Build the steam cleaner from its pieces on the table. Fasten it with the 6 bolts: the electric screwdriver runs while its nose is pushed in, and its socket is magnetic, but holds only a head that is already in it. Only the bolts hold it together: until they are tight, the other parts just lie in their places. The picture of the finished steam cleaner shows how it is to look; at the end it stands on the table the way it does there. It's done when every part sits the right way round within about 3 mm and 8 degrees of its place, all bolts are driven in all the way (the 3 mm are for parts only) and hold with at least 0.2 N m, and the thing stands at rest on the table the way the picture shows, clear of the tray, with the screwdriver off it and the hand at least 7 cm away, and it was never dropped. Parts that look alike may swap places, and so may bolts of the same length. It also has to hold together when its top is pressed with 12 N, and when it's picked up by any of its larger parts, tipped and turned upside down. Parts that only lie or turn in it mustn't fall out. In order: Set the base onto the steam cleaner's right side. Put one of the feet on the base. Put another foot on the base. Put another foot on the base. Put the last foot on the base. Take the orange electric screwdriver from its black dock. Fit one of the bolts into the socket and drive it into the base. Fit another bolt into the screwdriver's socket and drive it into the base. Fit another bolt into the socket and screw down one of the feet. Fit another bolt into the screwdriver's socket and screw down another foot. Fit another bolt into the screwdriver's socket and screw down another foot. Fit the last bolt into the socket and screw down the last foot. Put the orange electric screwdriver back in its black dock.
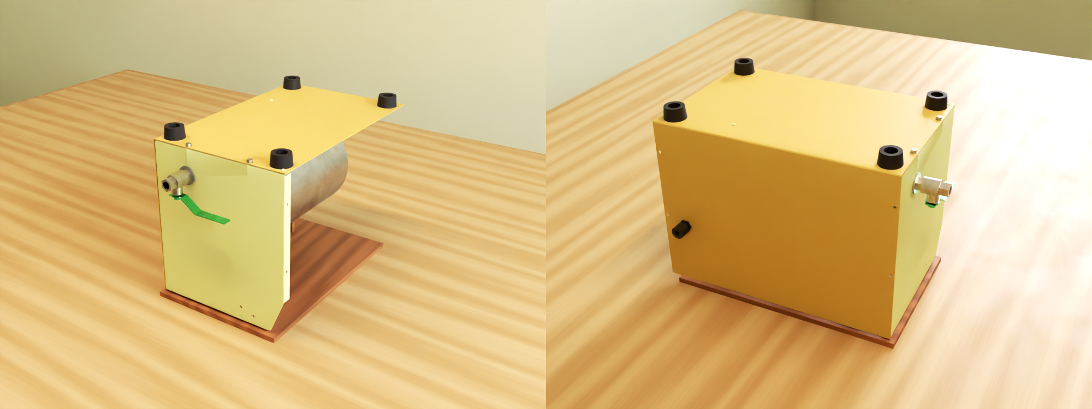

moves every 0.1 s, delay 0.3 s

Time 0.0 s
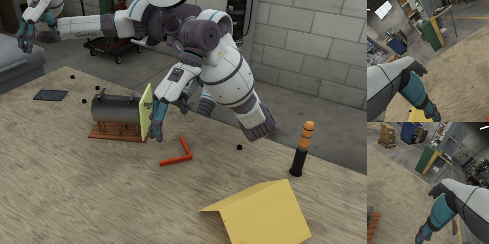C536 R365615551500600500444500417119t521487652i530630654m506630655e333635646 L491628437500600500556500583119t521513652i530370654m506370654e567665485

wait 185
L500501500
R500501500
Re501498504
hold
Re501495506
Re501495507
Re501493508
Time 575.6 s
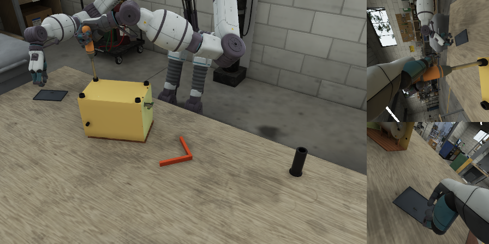C536 R322697616500600500501500400002t524542633i527575635m509554593e368647743 L396618548438545436573505432000t586383598i531461587m507459572e550635576

L501500497
L503500498
hold
hold
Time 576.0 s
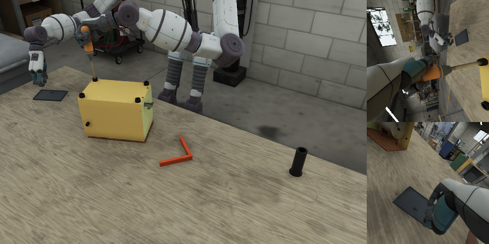C536 R322697616500600500501500400002t524542633i527575635m509554593e368648743 L395618547438546436573505432000t586383598i531461587m507459572e549634576

L500499500
hold
L500500500
hold
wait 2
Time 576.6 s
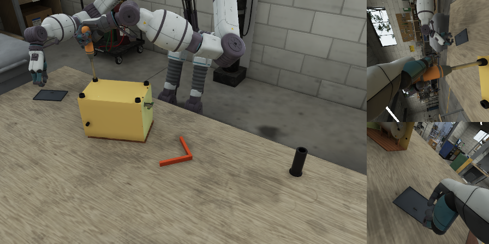C536 R322697616500600500501500400002t524542633i527575635m509554593e368648743 L396618547438545436573506432000t586383598i531461587m507459572e550634576

Le511480487
hold
L501500499
hold
hold
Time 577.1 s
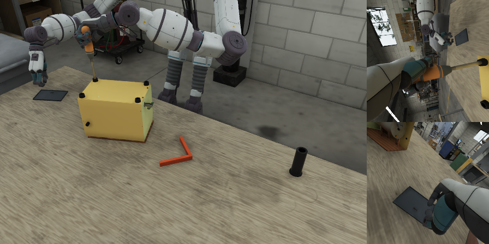C536 R322697616500600500501500400002t524542633i527575635m509554593e368648743 L396618546438545436574505433000t586383598i531461587m507459572e552631574

L500500500
L500500500
hold
L500499501
hold
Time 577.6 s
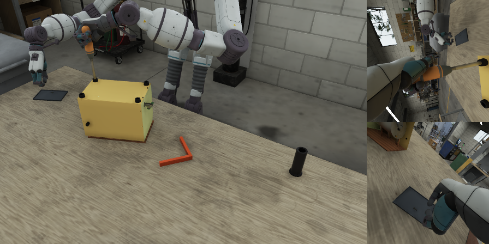C536 R322697616500600500501500400002t524542633i527575635m509554593e368648743 L396617546438545436573505432000t586383598i531461587m507459572e553629573

L500500502
L499500504
L499499504
hold
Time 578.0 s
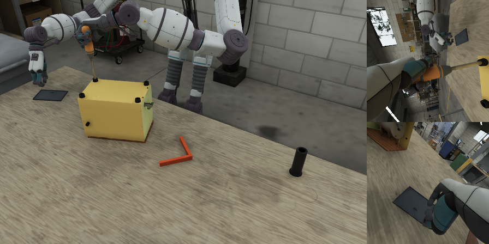C536 R322697616500600500501500400002t524542633i527575635m509554593e368648743 L396617547438545436573505432000t586383598i531461587m507459572e553629573

L500499500
hold
L500501500
L500501500
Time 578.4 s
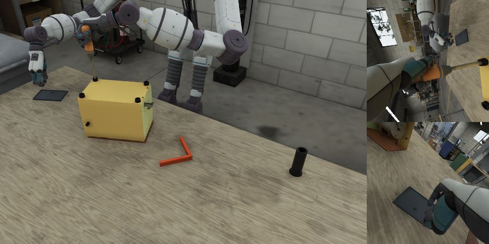C536 R322697616500600500501500400002t524542633i527575635m509554593e368648743 L395617548438545436573505432000t586383598i531461587m507459572e552630573

L500501500
L501501500
L501501499
L501501499
L501500500
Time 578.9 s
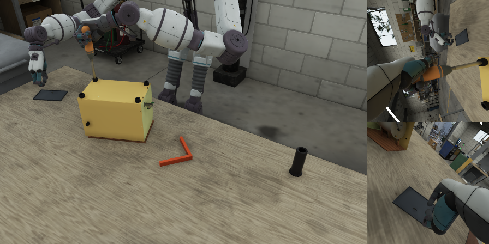C536 R322697616500600500501500400002t524542633i527575635m509554593e368648743 L395618548438545436573506432000t586383598i531461587m507459572e552630573

L502500501
L501500502
L500500502
L499500502
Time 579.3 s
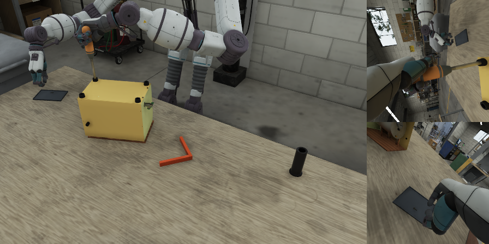C536 R322697616500600500501500400002t524542633i527575635m509554593e368648743 L396618547438545436573506432000t586383598i531460587m507459572e553630573

L498500501
L498500500
L499500498
hold
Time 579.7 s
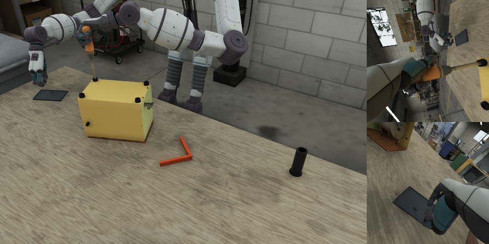C536 R322697616500600500501500400002t524542633i527575635m509554593e368648743 L396618548438545436573505432000t586383598i531461587m507459572e553630573

L501499498
L502499498
L503499500
L503499502
